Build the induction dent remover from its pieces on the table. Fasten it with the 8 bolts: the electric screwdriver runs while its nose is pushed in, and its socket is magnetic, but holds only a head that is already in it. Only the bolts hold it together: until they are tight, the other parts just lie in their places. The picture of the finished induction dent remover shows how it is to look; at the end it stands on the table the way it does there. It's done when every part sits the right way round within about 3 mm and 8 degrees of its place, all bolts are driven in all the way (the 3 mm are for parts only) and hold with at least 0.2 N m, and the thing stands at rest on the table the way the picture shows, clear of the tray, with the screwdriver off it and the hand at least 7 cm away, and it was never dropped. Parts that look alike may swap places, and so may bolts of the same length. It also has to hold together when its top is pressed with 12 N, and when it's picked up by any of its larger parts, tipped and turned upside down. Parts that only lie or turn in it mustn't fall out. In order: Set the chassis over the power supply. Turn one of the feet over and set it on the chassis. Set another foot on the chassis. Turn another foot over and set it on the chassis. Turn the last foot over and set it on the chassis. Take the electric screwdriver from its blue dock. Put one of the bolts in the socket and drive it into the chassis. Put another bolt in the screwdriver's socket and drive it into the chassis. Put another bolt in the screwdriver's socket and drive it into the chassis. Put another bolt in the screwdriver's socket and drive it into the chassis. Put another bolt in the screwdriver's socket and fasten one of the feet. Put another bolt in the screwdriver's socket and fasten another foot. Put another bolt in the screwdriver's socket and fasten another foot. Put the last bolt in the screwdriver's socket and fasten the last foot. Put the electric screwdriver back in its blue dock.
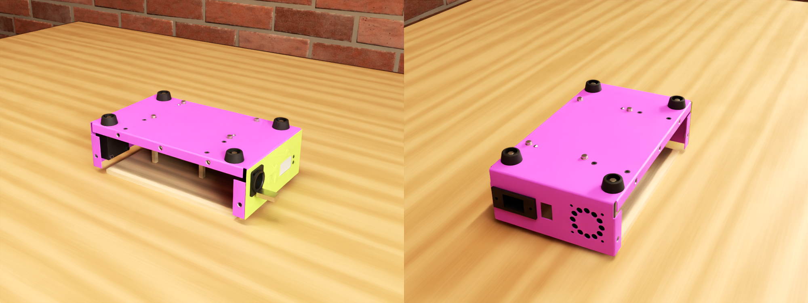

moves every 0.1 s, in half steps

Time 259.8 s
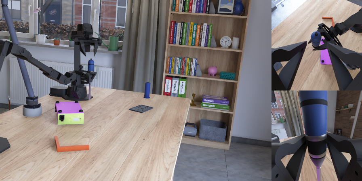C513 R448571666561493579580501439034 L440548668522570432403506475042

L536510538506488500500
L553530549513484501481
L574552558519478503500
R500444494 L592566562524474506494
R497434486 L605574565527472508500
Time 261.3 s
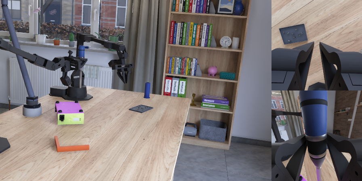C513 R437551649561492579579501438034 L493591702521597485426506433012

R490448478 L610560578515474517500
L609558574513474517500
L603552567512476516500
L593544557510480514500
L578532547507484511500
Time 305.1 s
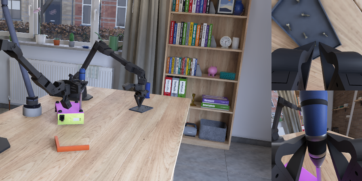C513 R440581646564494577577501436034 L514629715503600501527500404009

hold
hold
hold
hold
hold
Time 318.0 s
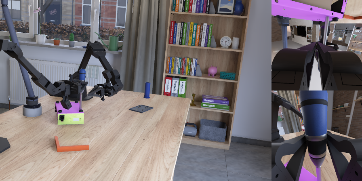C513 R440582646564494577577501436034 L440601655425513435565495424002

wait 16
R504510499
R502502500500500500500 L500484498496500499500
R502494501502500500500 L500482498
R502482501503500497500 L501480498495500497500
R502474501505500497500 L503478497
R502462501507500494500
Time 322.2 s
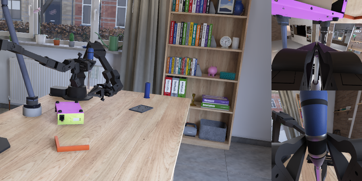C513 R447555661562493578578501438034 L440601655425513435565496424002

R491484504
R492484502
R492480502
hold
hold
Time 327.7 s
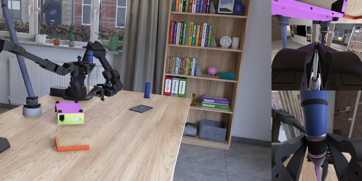C513 R447559661562492578578502438034 L440601655425513435565496424002

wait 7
R494474501
R494484501501498498500 L501472496493500498500
R496498501500500498500 L501462496491500498500
R498514500497500503500 L499452494487500497500
R500530500493500506500 L499444494485500498500
R500534502 L499442494
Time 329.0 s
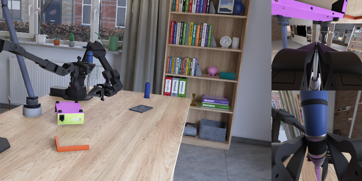C513 R447560661562493578578501438034 L439601655425513436565496424001

R500532500 L500440494
R502528500493500504500
hold
hold
L505442495
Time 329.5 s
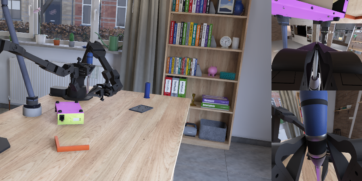C513 R446561662562494578579501438034 L439601655425513436564496424002

R503496497500500500500 L505454497489498497500
R503470495505500495500 L508468500493498498500
R503462495507502494500 L508472500
R503462495509502494500 L508472500
hold
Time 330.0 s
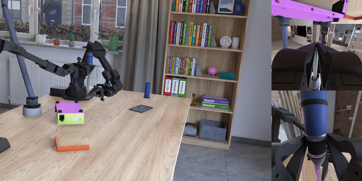C513 R447561662562494578579501438034 L439601655425514436564496424002

R501464496
hold
hold
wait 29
L505472497493498498514
L505472497493498498511
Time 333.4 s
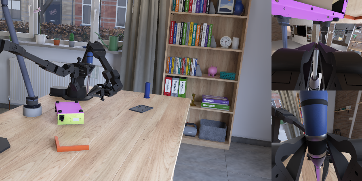C513 R447561662562493578578501438034 L439601655425513435565496424011

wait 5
R501464496 L504476499
R501460496
L506474500
R500458494 L514468505492500494500
L517460510489502490500
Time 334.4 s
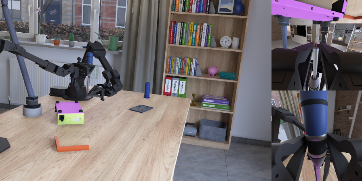C513 R447561662562494578578501438034 L440601655425513435565496424013

R499456494508500492500 L518448516485506483500
R491452496510498491500 L513428519479512474500
R477446500512496491500 L503408520470518464500
R460448504513494493500 L498410517470518464500
R441456511513490493500
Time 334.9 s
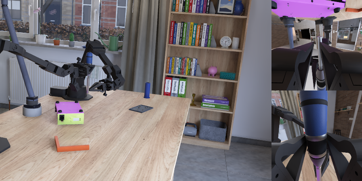C513 R446561662561493579579501439034 L441594659422518440557481420013

R418462518513484493500
R400464521512480491500 L502464501
R391470519513478493500 L495446503483510482500
R388474515513478493500 L479416507470522462500
R396474512513480493500 L466388513457536445500
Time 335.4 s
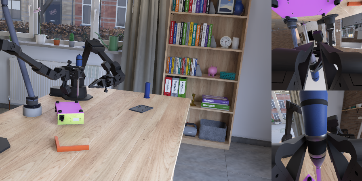C513 R429567667552493585586501448034 L440590661420522444550471418013

R409474508513484493500 L457378517451544434500
R429480505511488495500 L454382522450548432500
R449492502509492496500 L459394527454550431500
R467494498 L464414530458552430500
R479494497507498494500 L467434531459552428500
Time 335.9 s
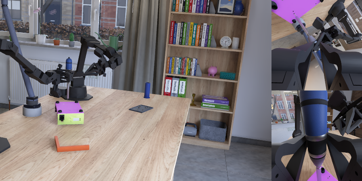C513 R416572668545492589590502455034 L433574664419543461504436423013

R487496497 L469464534466552428500
R489496499 L474494535470550429500
R490490500 L480516534477544434500
R492486502 L487526530481538439500
L492528525485530450500
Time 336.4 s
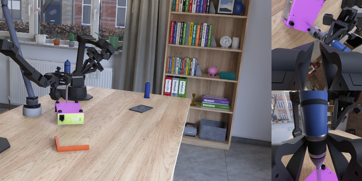C513 R415575668544492589590501455034 L429576670434571477451435442013

L495522520488524462500
L498510515
L496498509492508485500
hold
hold
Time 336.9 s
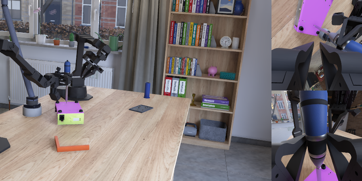C513 R415576668544492589590501456034 L429582673443580481436443449013

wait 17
R496474501
hold
hold
hold
hold
hold
hold
R494476500
hold
R494478500
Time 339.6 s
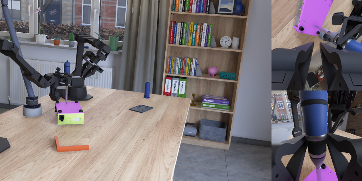C513 R415576668544492589590501455034 L429582673444580481436443449013

R494478501
R494480501
R494480501
R494482501
hold
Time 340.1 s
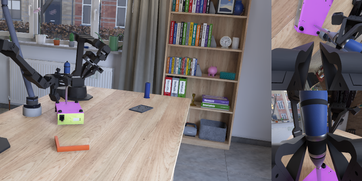C513 R415577668544492589590501455034 L429582673444580481436443449013

R495482503
hold
R495480503
hold
hold
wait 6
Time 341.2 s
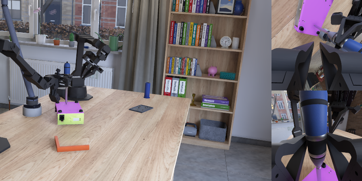C513 R415578668545492589590501455034 L429582673444580481436443449013

hold
hold
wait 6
L498480500495500497503
R494478501 L510486498497496497500
L526494496501488496495
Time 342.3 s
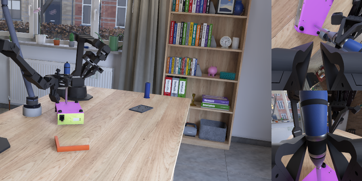C513 R415578668545492589590501455034 L429582673444581481436443448016

R494480501 L550506496507476494500
R494482501 L578518497512464491500
R495482503 L604530503517452487500
R496482507 L622538509523442486500
R498486507503498497500 L634544518525436485500
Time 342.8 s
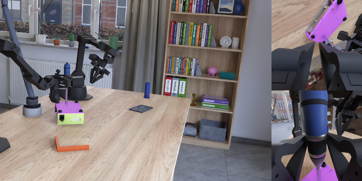C513 R415579668545492589589501455034 L444589674454586479451455425010

R498492507501498498500 L641548527527432483500
R498500507500498500500 L645548534527430483500
R500508506498500500500 L646546540527430483500
R499518504497500503500 L646544548525430484500
R499524504495500503500 L645540559522430482500
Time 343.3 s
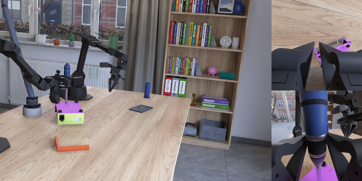C513 R415580668544492589590501456034 L471602683472594480491477403010

R497524505 L641538570522432482500
L639534577522432482500
L634534582520432481500
L631532587520432481500
L626532590518434481500
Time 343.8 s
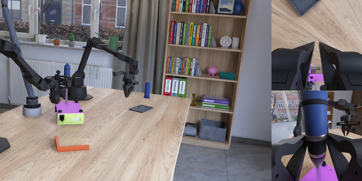C513 R415580668544493589590501455034 L495612699489599488536493407010

L620532592518436481500
L610530592516440482500
L599528591516444480500
L581530585512454483500
L562532575511464487500
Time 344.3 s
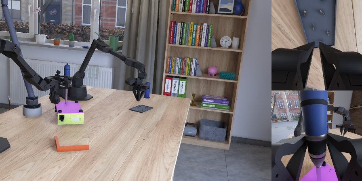C513 R415580668544493589590501455034 L513621717501600498568498427010

L541532556506476492500
L524534537505486495500
L514528521
L509522510
L506514507
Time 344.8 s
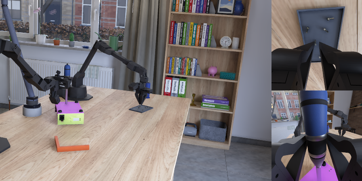C513 R415581668544493589590501455034 L517628723503600501573499432010

L506508507
hold
hold
hold
hold
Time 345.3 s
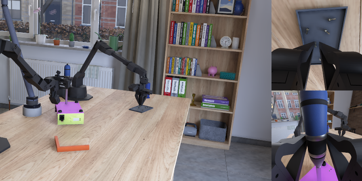C513 R415581668544493589590501455034 L517629724503600501573499432010

hold
hold
hold
hold
hold
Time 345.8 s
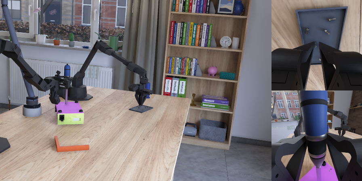C513 R415581668544493589590501455034 L517629724503600501573499432010

hold
hold
hold
L505492503
hold
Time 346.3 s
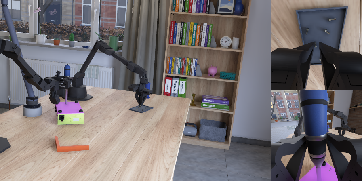C513 R415581668544493589590501455034 L517629724503600501573499432010

hold
hold
hold
hold
hold
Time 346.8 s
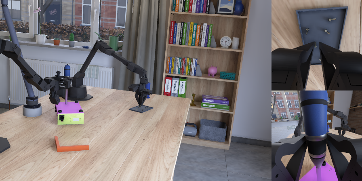C513 R415581668544493589590501455034 L517630724503600501573499432010

hold
hold
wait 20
L505494503
L503500503
L503504505
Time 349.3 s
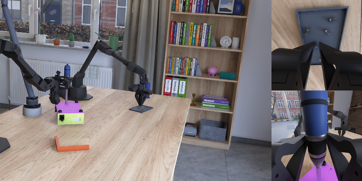C513 R415581668544493589590501455034 L517630724503600501574499432010

L503508505
L505506505
L505504505
L505502505
L505502505
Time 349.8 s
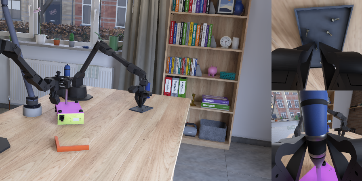C513 R415581668544493589590501455034 L517633724503600501574499432010

hold
hold
hold
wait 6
L505494503500500498490
hold
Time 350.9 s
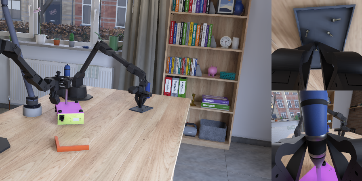C513 R415581668544493589590501455034 L517633724503600501574499432003

hold
hold
hold
hold
hold
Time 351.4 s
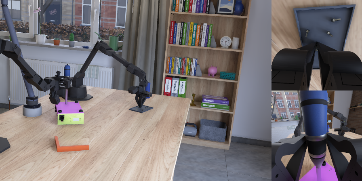C513 R415581668544493589590501455034 L517633724503600501574499432002

hold
L507490502
L513472501497500495500
L516452498496500491500
L518436498
L520424497
L519422495
L518430498
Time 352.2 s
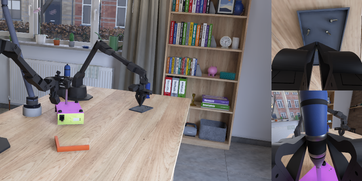C513 R415581669544493589590501455034 L517629725502600501574499432002

hold
hold
hold
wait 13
L509458487494500491500
L500454477491502496500
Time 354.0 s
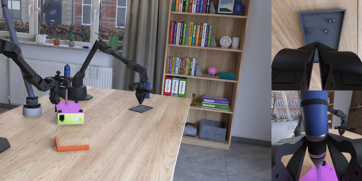C513 R415581669544493589590501455034 L517627725502600501574499432002

L484450459486504501500
L467444440481506507500
L443440419475510515500
L421438404470512522500
L404438394464514530500
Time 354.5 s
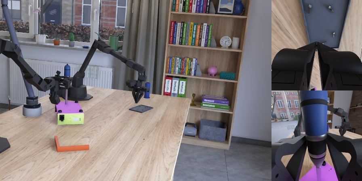C513 R415581669544493589590501455034 L508624715491599491572500430002

L392440389461516532500
L385444384459516535500
L380444382457516535500
L377446380455516536500
L376448383454514538500
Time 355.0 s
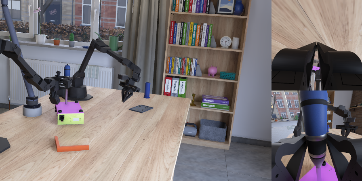C513 R415581669544493589590501455034 L486618694464588470564500423002

L375444387452512539500
L376438391450512541500
L373434396449510544500
L372432398450508548500
L375434403451504551500
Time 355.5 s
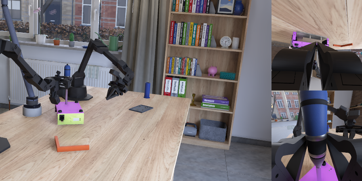C513 R415581669544493589590501455034 L462610673439561450559493420002

L383436410452500555500
L400446420458498554500
L417454432463494550500
L439466447471494542500
L455476462479494532500
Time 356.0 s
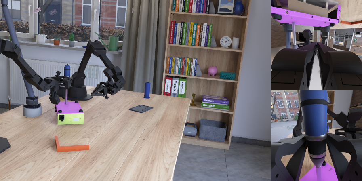C513 R415581669544493589590501455034 L443602658425522438563493422002

L473484476486494520500
L486488485492496510500
hold
hold
hold
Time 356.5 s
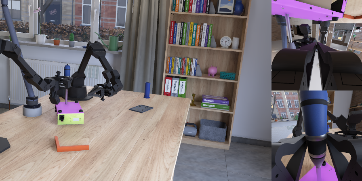C513 R415581669544493589590501455034 L440601655425513435565495424002

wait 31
R497512503
R499504502498500500500 L500486498
R500496502500500500500 L501482498496500499500
R500486502504500499500 L501480498
R502476501505500497500 L503478497495500497500
R500464502507500496500
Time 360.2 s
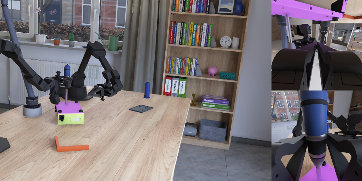C513 R415581669545493589589501455034 L440601655425513435565496424002

R500454502509500496500
R502444501511500495500
R504434501
R505420503513500495500
R505402503
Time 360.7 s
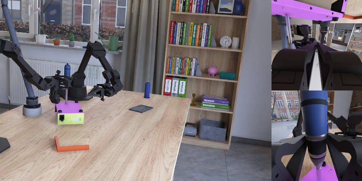C513 R415580669544494589590501456034 L440601655425513435565496424002

R504382501
R506360499
R507344494
R514352490516502492500
R525356485515506492500
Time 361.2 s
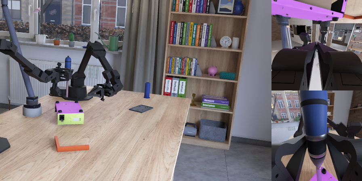C513 R416569670544493589590501456034 L440601655425513435565495424002

R538354480515508492500
R555354474515512492500
R572360468515516492500
R593384467513520493500
R603410468511522493500
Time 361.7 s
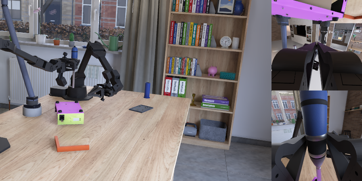C513 R426555667551492586586501449034 L440601655425513435565495424002

R605432468509522494500
R600458473507520494500
R581470478505516497500
R561474481
R535482485507506494500
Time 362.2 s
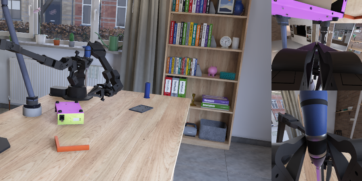C513 R444553662561493579579501439034 L440601655425513435565495424002

R517490487
R508488490
R504490491
R504488493
R504482493
